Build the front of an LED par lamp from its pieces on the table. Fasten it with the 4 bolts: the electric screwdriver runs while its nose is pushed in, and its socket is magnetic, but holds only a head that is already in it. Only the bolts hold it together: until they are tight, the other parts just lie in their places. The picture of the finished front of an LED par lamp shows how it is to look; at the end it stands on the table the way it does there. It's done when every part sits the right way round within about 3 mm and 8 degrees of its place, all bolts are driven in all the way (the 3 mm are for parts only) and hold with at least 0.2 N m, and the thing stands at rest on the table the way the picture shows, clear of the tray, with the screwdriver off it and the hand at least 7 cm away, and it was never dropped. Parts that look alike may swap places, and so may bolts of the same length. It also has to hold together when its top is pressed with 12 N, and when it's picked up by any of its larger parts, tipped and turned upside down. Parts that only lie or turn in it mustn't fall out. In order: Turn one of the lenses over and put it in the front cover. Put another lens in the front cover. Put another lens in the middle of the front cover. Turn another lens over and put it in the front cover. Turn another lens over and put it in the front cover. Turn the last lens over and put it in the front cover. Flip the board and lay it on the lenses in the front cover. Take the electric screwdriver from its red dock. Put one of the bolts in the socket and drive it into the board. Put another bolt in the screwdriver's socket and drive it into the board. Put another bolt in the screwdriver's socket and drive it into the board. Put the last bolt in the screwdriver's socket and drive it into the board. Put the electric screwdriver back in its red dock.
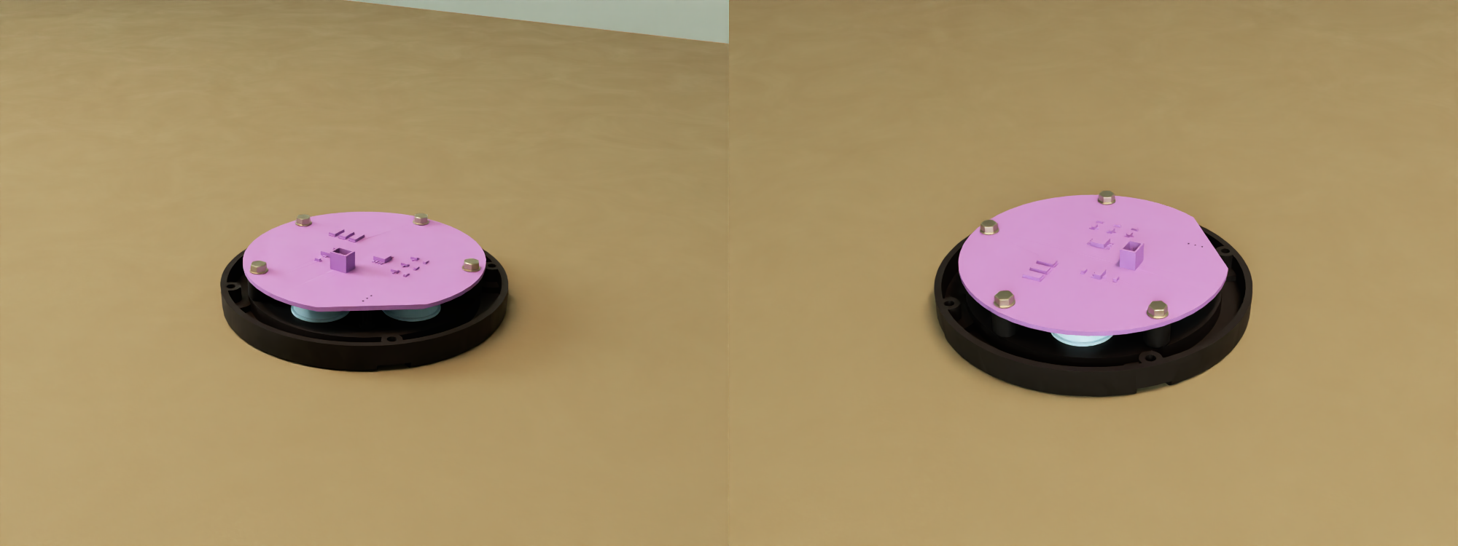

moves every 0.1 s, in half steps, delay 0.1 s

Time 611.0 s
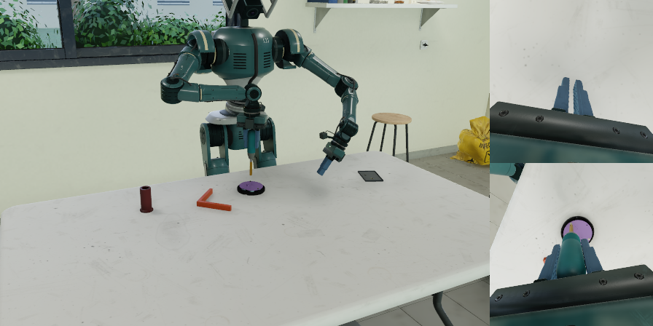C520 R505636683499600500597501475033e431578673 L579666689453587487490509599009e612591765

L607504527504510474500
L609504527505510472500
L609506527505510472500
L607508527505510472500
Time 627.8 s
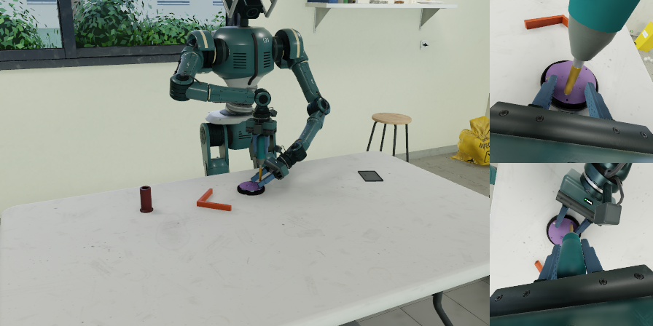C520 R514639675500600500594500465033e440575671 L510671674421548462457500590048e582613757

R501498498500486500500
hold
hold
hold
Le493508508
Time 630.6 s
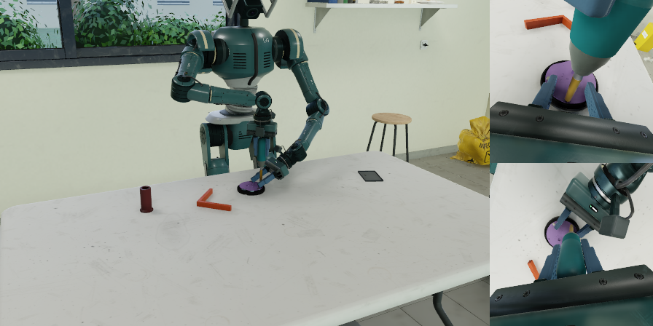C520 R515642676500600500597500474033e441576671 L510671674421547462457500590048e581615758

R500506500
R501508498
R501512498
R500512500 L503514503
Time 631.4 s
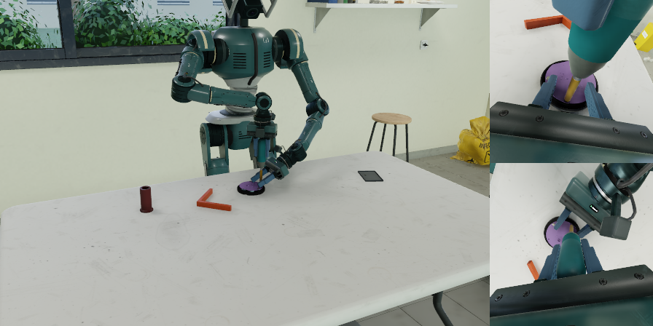C520 R515643676500600500597500474033e441577671 L510671675421547462457500590048e581615758

hold
hold
hold
hold
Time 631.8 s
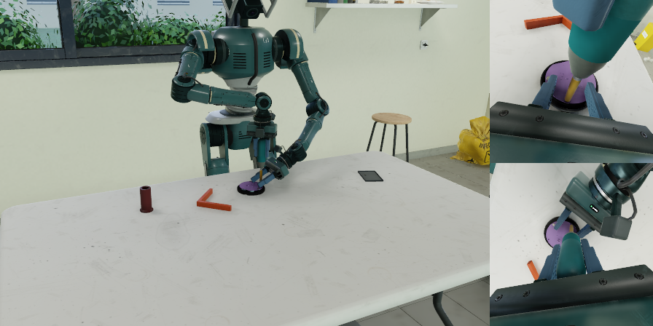C520 R515643676500600500597500474033e441577671 L510671675421547462457500590048e581615758

R500510500
hold
hold
hold
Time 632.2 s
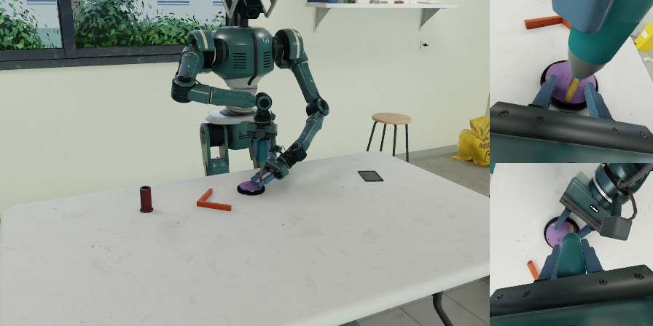C520 R515643676499600500597500474033e441577671 L510671675421547462457500590048e581615758

hold
hold
hold
R500510500
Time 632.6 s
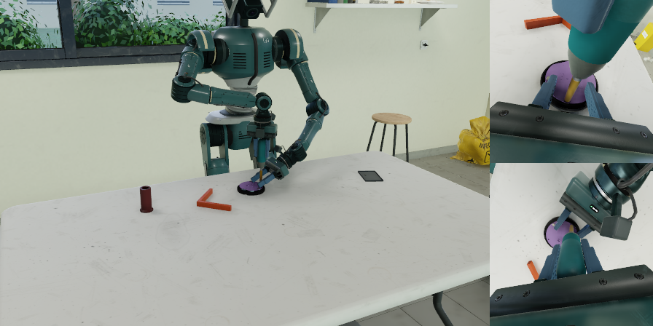C520 R515644676500600500597500474033e441577671 L510671675421547462457500590048e581615758

hold
hold
hold
hold
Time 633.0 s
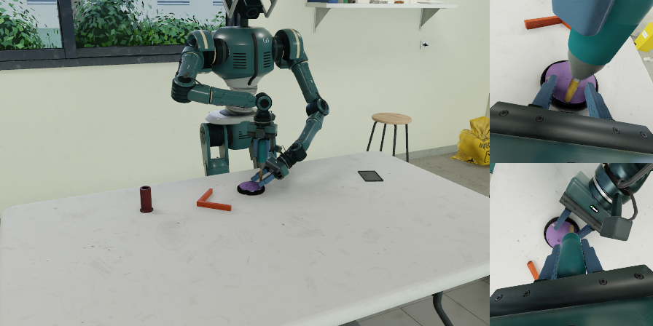C520 R515644676499600500597500475033e441577671 L510671675421547462457500590048e581615758

R498510499
hold
hold
hold
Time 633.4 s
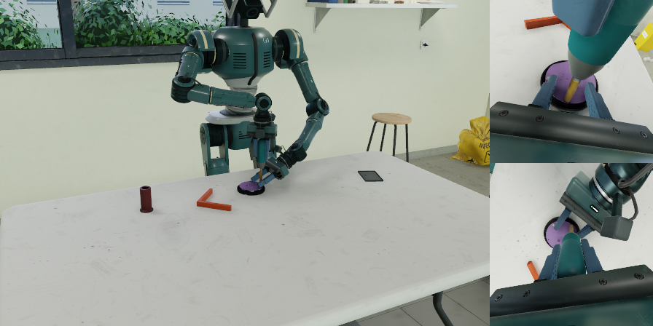C520 R515644676500600500597500475033e441577671 L510671675421547462457500590048e581615758

R500510500
hold
hold
hold
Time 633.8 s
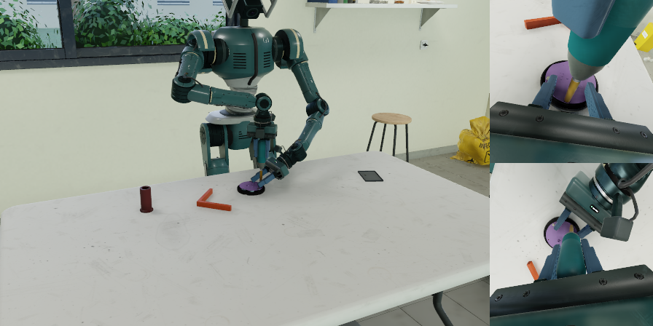C520 R515644676500600500597500475033e441577671 L510671675421547462457500590048e581615758

hold
hold
hold
hold
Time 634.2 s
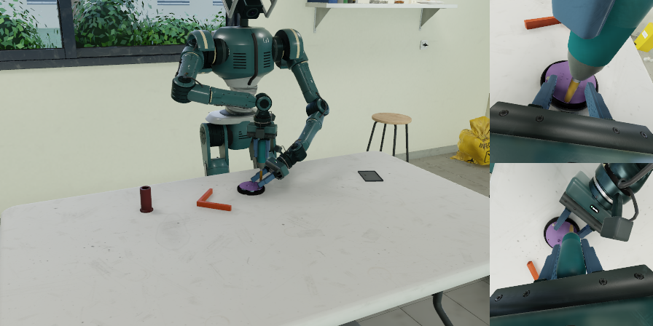C520 R515644676500600500597500475033e441577671 L510671675421547462457500590048e581615758

hold
hold
hold
Re496516505
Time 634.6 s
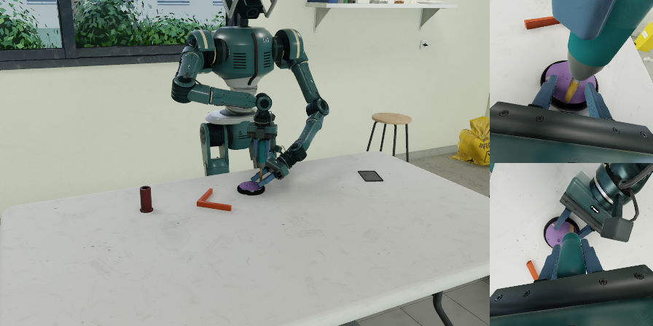C520 R515644676499600500597500475033e441577671 L510671675421547462457500590048e581615758

hold
R498506499
R498504499
R498502499
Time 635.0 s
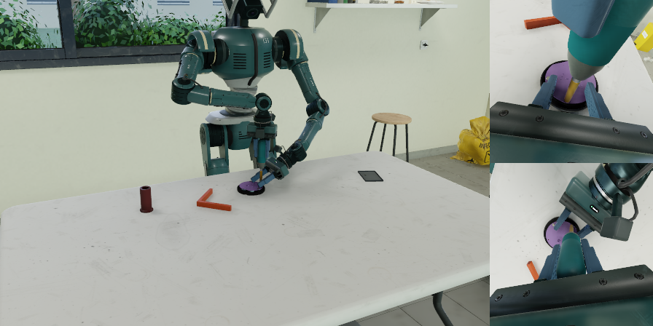C520 R515644676500600500597500475033e441578672 L510671675421547462457500590048e581615758

hold
hold
R501510498
R501514498
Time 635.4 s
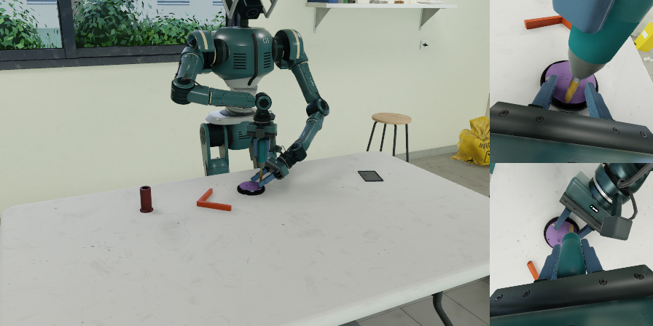C520 R515644676500600500597500475033e441578671 L510671675421547462457500590048e581615758

R500514500
hold
R498512499
hold
